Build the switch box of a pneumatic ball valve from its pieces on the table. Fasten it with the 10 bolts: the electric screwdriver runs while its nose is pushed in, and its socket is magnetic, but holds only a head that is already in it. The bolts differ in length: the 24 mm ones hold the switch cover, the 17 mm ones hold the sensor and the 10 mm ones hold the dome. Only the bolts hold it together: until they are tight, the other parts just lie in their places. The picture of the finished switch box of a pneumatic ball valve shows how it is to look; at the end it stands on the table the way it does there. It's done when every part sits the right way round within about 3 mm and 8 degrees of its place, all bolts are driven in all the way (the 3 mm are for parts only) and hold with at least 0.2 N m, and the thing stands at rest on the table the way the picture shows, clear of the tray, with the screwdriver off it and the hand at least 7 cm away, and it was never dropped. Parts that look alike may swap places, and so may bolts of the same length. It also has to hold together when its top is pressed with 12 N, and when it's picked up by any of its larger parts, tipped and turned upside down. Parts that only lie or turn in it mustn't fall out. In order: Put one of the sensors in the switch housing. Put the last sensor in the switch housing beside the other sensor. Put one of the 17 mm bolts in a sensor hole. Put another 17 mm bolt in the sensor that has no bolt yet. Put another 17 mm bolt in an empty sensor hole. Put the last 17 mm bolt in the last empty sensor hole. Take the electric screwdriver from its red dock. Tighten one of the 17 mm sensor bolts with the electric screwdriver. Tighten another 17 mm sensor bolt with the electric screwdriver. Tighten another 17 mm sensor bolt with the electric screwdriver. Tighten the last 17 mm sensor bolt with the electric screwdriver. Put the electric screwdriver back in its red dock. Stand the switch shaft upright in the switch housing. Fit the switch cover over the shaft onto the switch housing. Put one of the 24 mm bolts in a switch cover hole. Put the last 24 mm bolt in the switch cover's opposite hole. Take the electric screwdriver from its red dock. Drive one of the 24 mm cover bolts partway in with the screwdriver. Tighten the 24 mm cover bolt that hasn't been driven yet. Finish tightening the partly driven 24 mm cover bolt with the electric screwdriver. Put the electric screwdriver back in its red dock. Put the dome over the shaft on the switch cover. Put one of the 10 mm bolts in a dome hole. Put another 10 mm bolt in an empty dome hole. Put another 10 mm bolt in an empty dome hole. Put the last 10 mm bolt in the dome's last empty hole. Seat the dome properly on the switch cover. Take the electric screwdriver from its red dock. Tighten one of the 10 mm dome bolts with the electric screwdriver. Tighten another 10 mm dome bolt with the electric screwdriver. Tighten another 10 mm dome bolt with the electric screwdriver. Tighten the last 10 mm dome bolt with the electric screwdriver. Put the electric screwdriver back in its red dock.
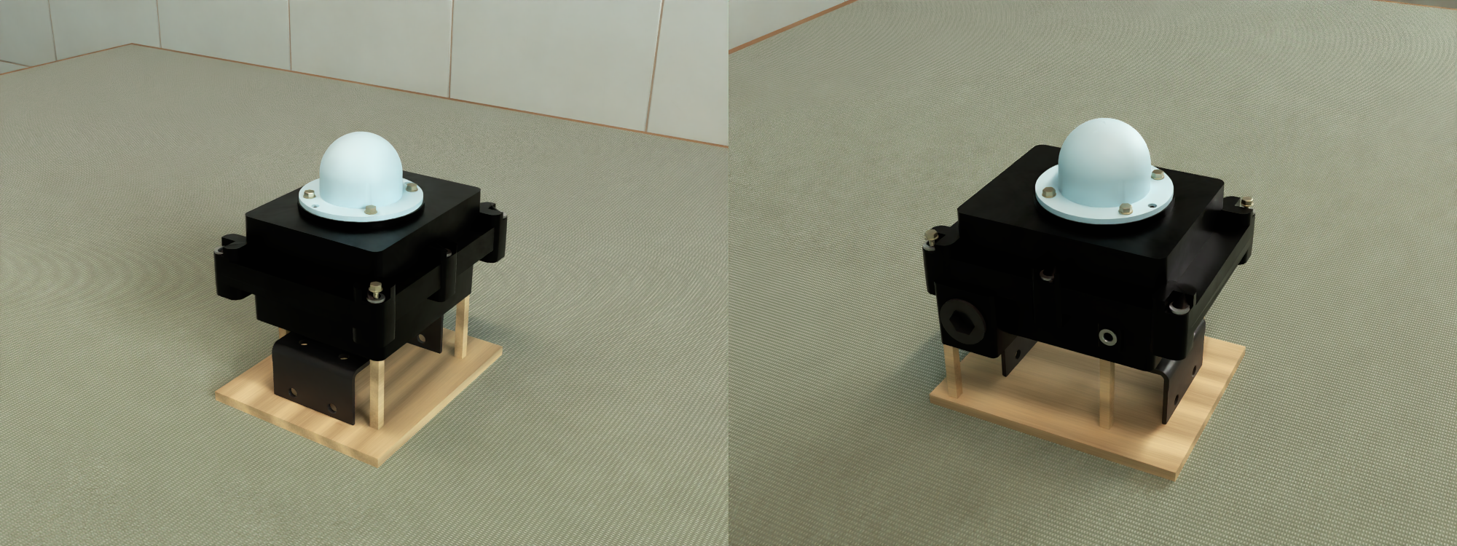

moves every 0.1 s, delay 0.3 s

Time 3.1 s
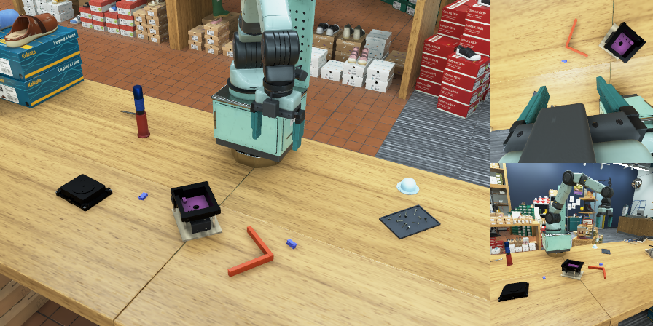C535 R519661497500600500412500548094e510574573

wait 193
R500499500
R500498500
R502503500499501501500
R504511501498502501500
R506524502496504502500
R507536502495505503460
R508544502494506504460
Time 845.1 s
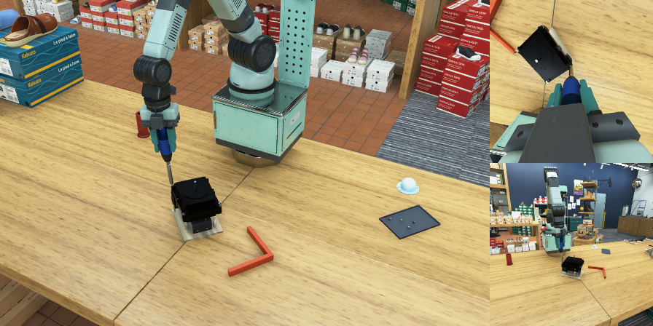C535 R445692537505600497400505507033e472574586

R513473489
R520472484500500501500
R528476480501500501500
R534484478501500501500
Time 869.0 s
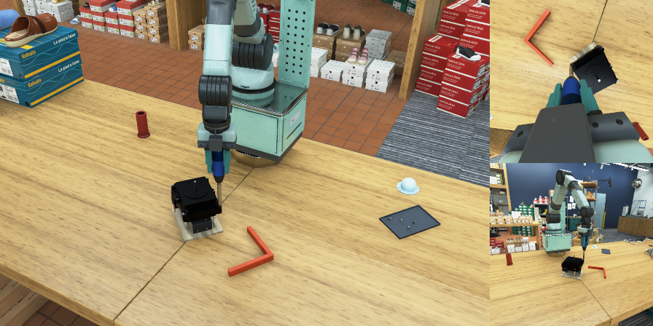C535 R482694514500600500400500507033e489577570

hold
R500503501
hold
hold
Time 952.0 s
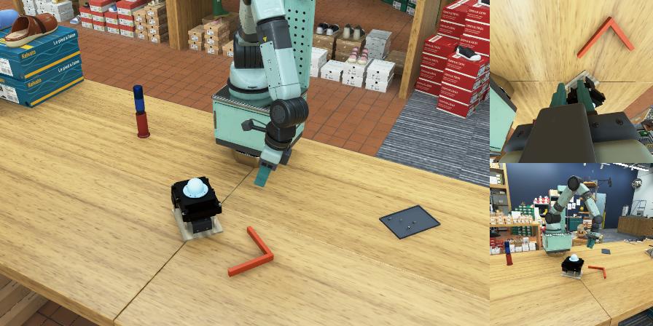C535 R514706518470595510469500405024e514587557

R536499500504517505500
R536499501504518505500
R537500501504518505500
R538500501504518504500
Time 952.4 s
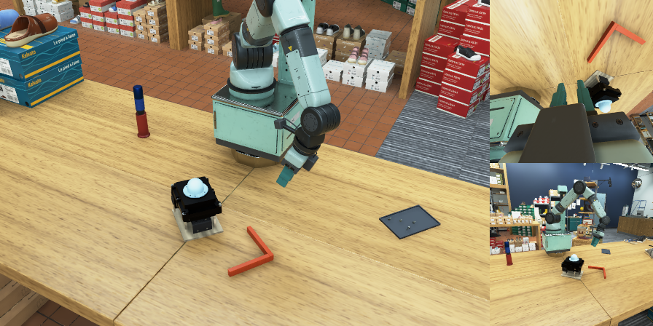C535 R530706518467592522445500417024e524593553

R539500501505518504500
R538501501505517504500
R538502502505517503500
R539501502505518503500
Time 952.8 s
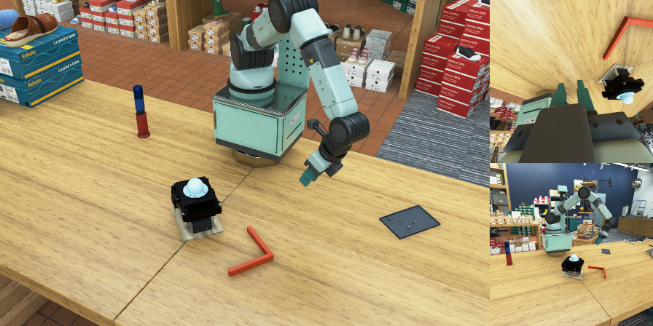C535 R546706519468587537425500434024e532602549

R538500502506518503500
R540499503506518502500
R540498504506518501500
R541498504506518501500
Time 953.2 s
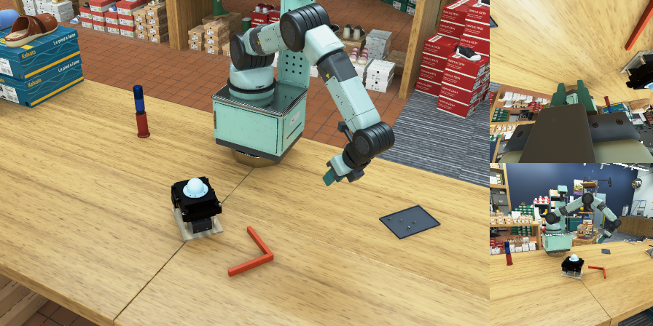C535 R563706520475582551410500456024e540613545

R541498504507518501500
R541499504507517501500
R541500504506518500500
R539503503506518500500
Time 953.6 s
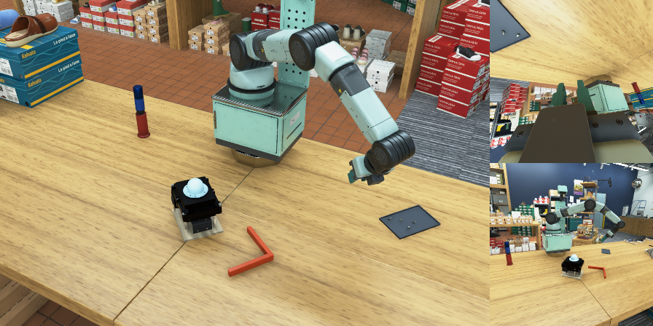C535 R578705521486578562402500478024e544621543

R536506503506518499500
R532513502507518499500
R528520500506518499500
R525528499506519498500
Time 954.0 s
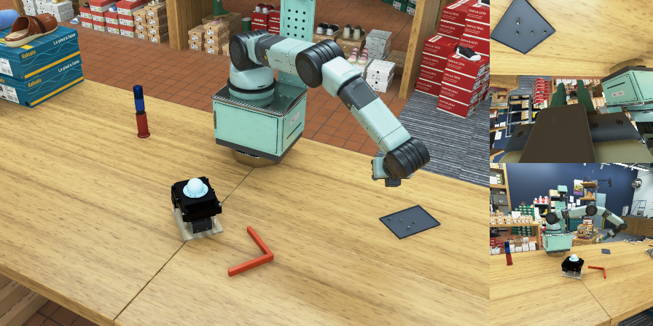C535 R597706523505570571400500507024e549635542

R521531498506519497500
R520534498506519497500
R521534499505518497500
R520533498505518497500
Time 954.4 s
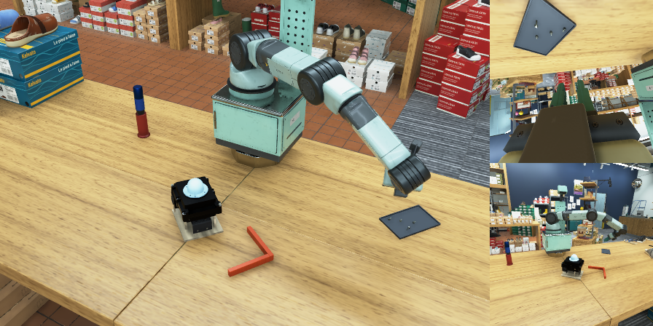C535 R609715523526563573406500533024e549646540

R519534498505518496500
R517530497504516496500
R515524498503513497500
R512518498502510498500
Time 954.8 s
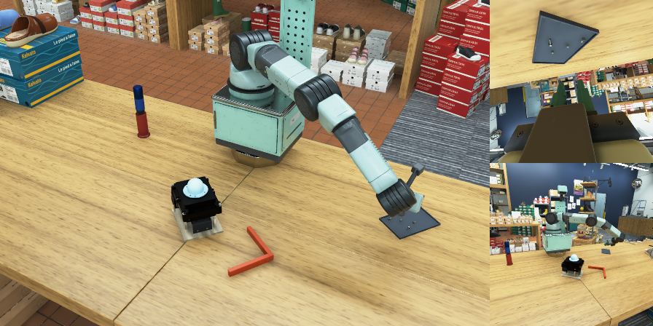C535 R618729522548555568418499557024e547658538

R507511499501506498500
R503505499500503499500
hold
hold
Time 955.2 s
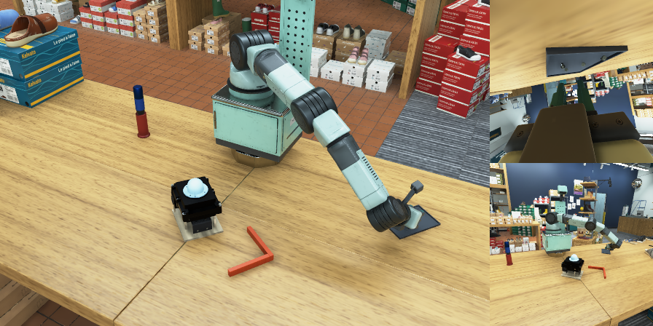C535 R624738522561550562429500571024e546664539

hold
hold
hold
hold
hold
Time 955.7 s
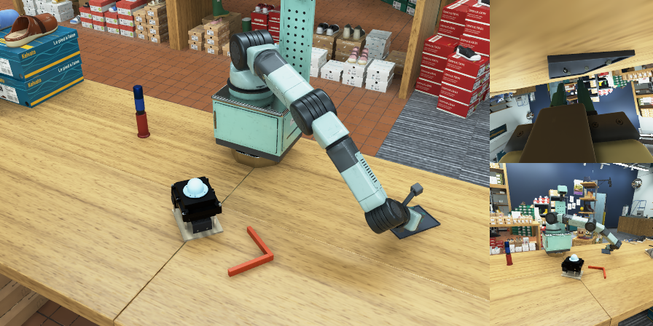C535 R624739522562550561430500572024e545664538

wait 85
R498497501500499500500
R495493502500497500500
R491491503500494500500
R486492505500491501500
R484498505500489501500
R485505504500489500500
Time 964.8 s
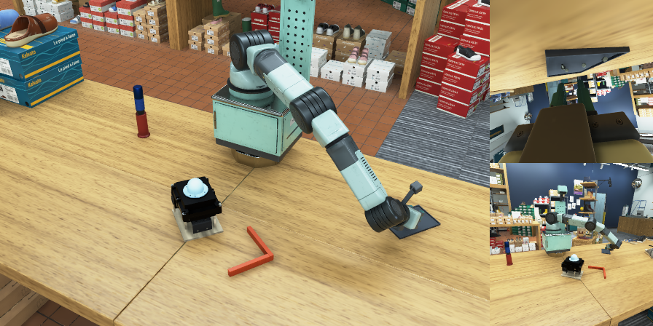C535 R622737522559550563427500568024e545662538

R489510504500492500500
R492510503500495500500
R496507502500497500500
hold
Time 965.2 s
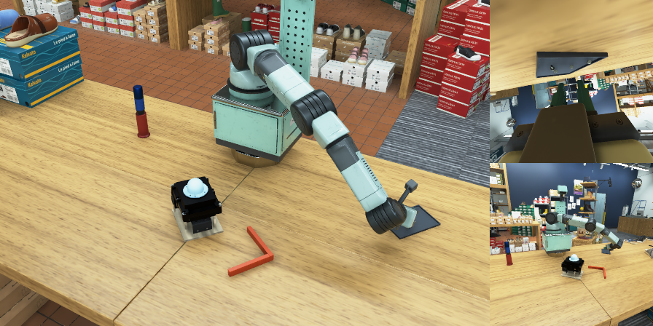C535 R616738524549550571418500557024e546666539

hold
hold
hold
hold
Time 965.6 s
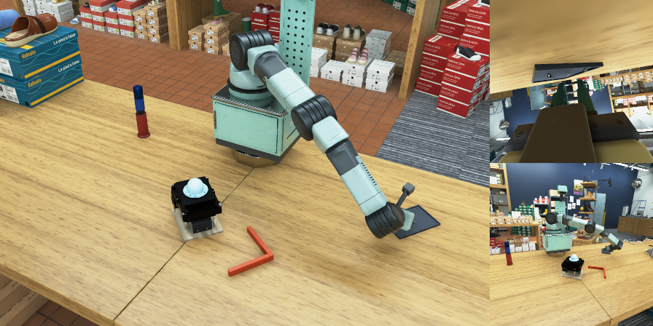C535 R615740525548550572417500555024e546669540

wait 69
R500501499500499499488
R501502499500498500500
R501503499500497500500
R500504500500497500500
R499504501500497500500e507532514
hold
hold
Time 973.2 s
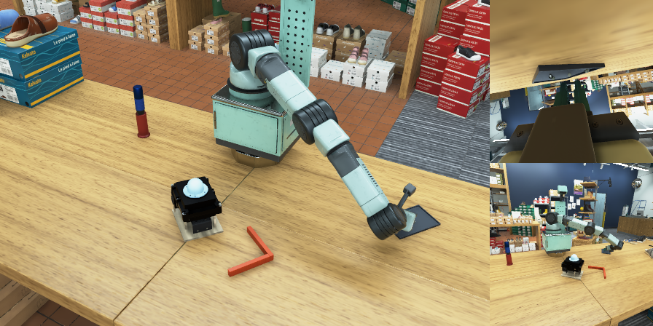C535 R615740524545550574415500552012e548677543

hold
hold
hold
hold
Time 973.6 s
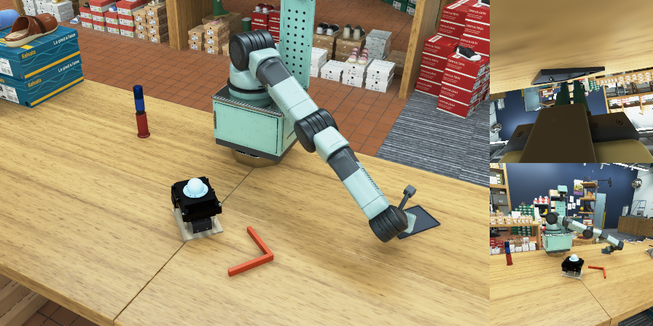C535 R615741524544550575414500551012e550682546

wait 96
R502500499500502500500e498484493
R502501500498504501500
R500501500497506502500
R499501500496508503500
R500501500496508503500
R500500500497506502500
